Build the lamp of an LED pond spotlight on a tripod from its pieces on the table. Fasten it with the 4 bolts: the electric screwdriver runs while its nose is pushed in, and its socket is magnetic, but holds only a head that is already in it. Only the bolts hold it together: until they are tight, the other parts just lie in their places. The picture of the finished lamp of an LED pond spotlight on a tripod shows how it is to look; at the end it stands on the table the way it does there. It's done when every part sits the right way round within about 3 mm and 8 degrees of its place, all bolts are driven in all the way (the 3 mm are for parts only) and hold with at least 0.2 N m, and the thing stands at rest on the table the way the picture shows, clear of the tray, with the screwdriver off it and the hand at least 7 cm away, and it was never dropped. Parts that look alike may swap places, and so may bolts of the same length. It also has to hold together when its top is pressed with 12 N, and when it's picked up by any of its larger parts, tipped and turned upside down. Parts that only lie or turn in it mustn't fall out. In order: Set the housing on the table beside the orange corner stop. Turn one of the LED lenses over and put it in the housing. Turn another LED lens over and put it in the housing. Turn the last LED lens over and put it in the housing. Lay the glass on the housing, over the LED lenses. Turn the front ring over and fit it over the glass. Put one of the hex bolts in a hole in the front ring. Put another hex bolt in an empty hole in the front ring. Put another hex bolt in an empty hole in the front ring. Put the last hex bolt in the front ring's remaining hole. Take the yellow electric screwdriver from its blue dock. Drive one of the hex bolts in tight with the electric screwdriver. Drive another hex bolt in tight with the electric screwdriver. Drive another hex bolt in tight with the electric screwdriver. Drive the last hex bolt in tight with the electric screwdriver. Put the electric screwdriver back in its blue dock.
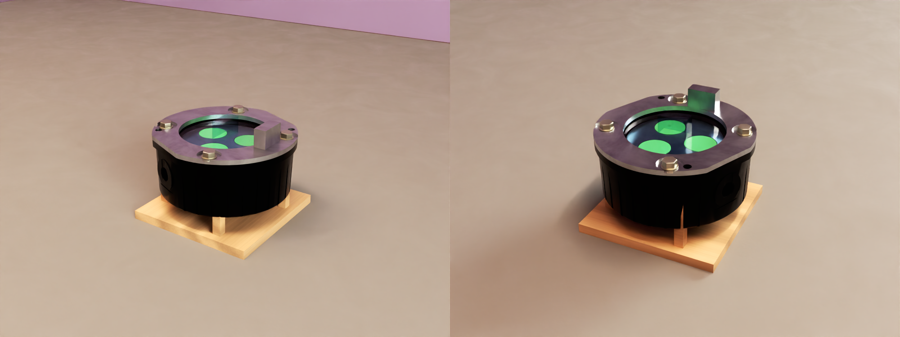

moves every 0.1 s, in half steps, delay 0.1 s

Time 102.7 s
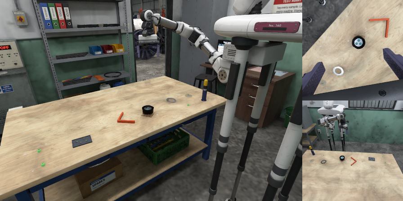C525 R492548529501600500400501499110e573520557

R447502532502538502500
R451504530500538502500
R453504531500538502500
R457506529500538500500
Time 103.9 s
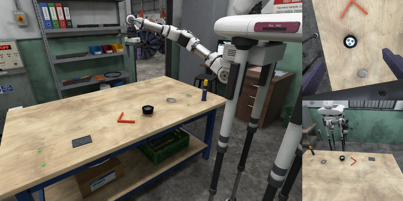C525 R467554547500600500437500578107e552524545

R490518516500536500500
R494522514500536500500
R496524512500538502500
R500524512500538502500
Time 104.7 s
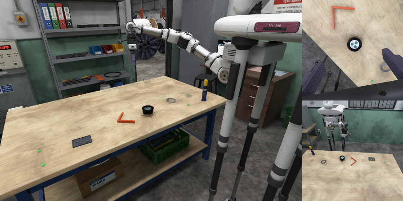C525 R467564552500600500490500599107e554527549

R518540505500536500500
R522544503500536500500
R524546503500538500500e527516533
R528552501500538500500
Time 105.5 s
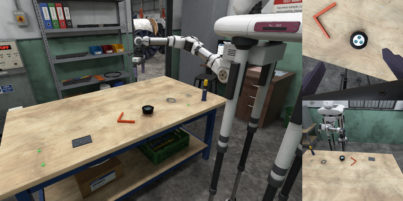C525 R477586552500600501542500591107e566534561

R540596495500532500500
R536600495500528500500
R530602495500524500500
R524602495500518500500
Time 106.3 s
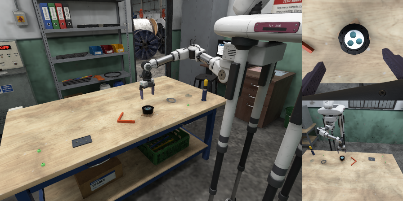C525 R489629550500600500569500573107e575549571

R500550500
R500534500
R500518500
R500506500
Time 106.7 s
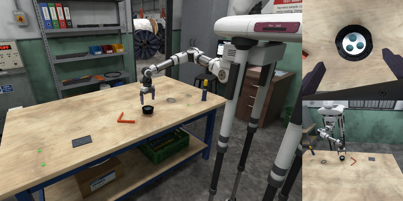C525 R489638550500600500569500572107e574555571

R500502500
hold
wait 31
R500502502
R500508502
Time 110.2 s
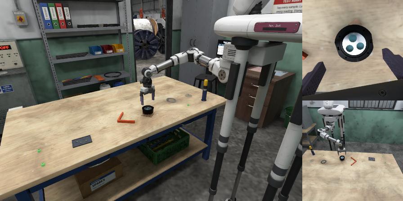C525 R489639550500600500569500572107e574555571

R500518504
R498528506
R498538508
R498544510
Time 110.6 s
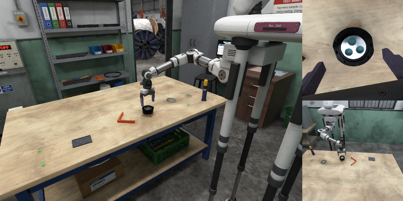C525 R489644552500600500569500572107e573558571

R500548510500498500494
R500546506
R498538500500500500492
R500530500
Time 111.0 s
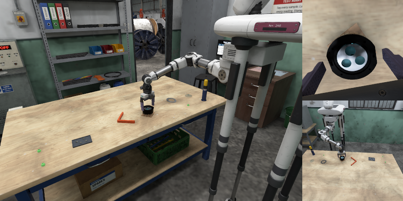C525 R489653553500600500568500573107e572563571

R500520500500500500494
R500512500
R500506500
hold
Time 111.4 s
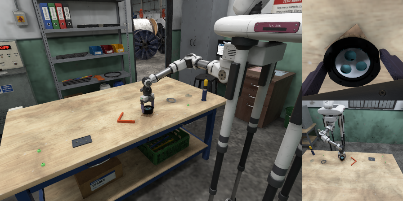C525 R489657553500600500569500573098e571565571

R500500500500500500460
R500500500500500500460
R500500500500500500490
R500500500500500500490
R500500500500500500490
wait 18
R500494500
R500474500
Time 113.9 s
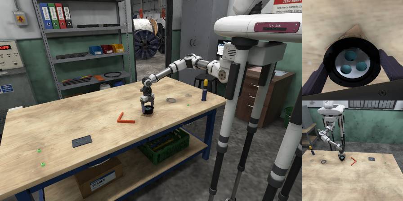C525 R489657553500600500569500573089e571566571

R500450500
R500438500
R498442500
R498466500
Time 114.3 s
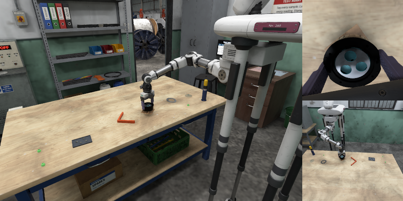C525 R489647553500600500569500573089e573559571

hold
hold
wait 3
B500502500
B501506500
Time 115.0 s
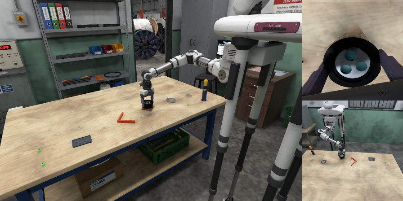C525 R489645553500600500569500573089e573559571

B501509500
B501512500
B501514500
B502517500
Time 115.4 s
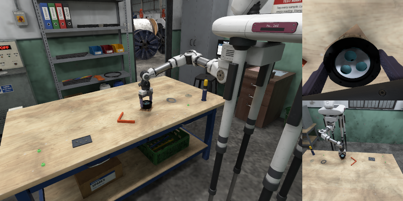C525 R485645551500600500569500573089e568559569

B502520500
B502523500
B502525500
B503527500
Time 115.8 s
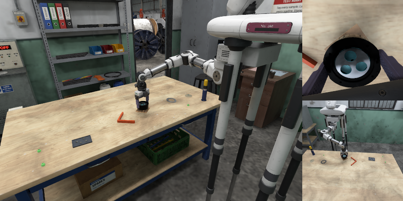C525 R477645547500600500569500573089e560559564

B503530500
B503532500
B503534501
B503536501
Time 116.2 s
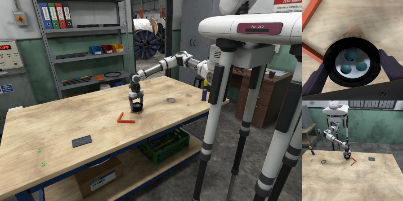C525 R467645541500600500569500573089e551559560

B504538500
B504540500
B504541500
B504542500
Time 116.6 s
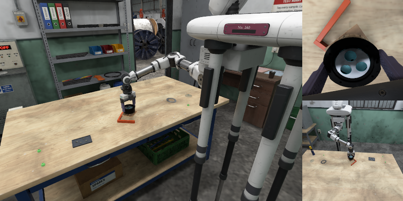C525 R450645532500600500568500573089e532559550

B504543500
B504544500
B504545500
B504546500
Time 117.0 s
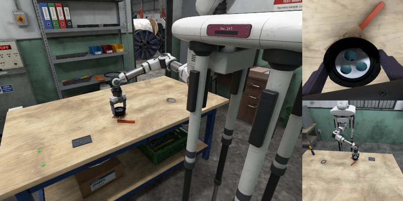C525 R434645523500600500568500573089e515559540

B504546500
B505546501
B505545501
B504545500
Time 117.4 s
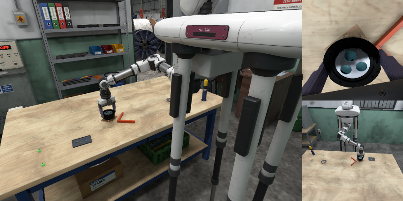C525 R416645513500600500568500573089e497559531

B504545500
B504544500
B504543500
B504542500
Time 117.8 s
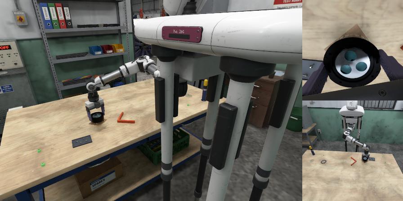C525 R399645504500600500568500573089e481559522

B504541500
B504540500
B504538500
B504536500
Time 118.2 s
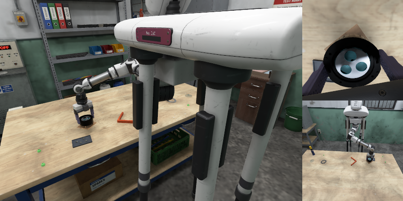C525 R385645497500600500568500573089e469559515

B503534501
B503532501
B503530500
B503528500
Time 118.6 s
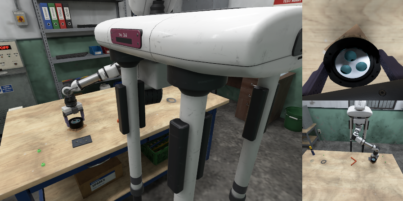C525 R370645488500600500568500573089e453559507

B502525500
B502522500
B502520500
B502517500
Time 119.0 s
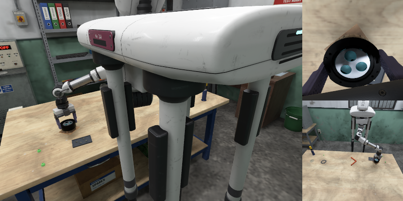C525 R362645484500600500568500573089e446559503

B501514500
B501512500
B501509500
B501505500
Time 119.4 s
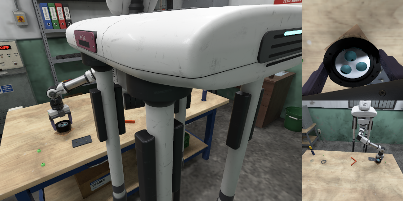C525 R356645481500600500568500573089e440559500

B500502500
hold
hold
hold
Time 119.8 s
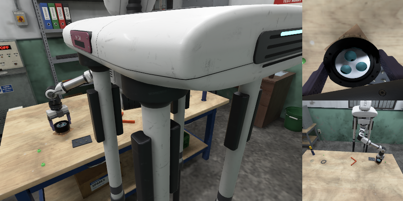C525 R355645480500600500568500573089e439559499

hold
hold
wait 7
R502496500
R504492502
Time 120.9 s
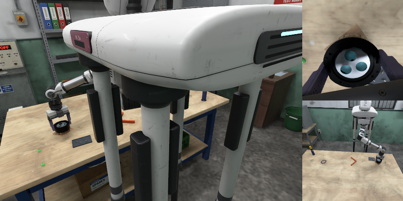C525 R355645480500600500568500573089e439559499

R518486511
R535482523500498500500
R555480540500496500500
R572482550500496500500
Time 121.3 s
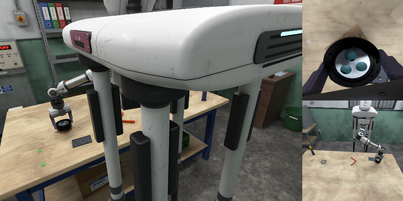C525 R360642484500600500567500574089e446556502

R586486559500496500500
R590490563500496500500
R588492563500494500500
R586494561
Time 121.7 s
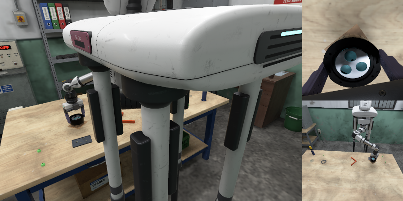C525 R379640496500600500565500576089e467552505

R588494561500496498500
R588496561500494498500
R588498563
R590498565500496500500
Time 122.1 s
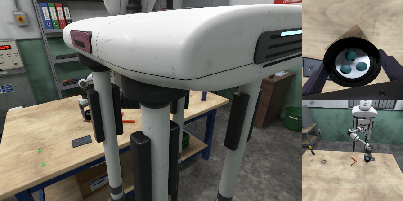C525 R395639508500600500562500578089e481550505

R590498565500494500500
R588500563500494500500
R588500561500496500500
R588502561500496500500
